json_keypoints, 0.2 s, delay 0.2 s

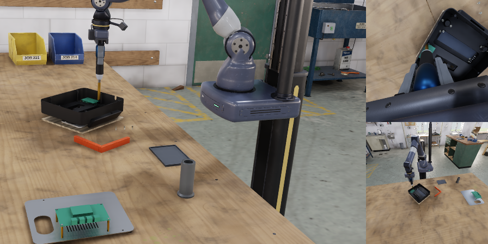R 533 -218 207, 2 0 -100, 15 99 0, 35. Base. Camera 1029 1664 664, -39 -86 -33, -92 39 8
{"arm": {"points": [531.4, -218.6, 327.3, 529.2, -245.5, 207.2, 537.4, -191.5, 207.4]}, "base": [0.0, 0.0, 0.000]}

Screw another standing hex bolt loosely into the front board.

{"arm": {"points": [531.0, -218.1, 324.1, 531.4, -227.9, 204.1, 534.4, -208.1, 204.1]}}
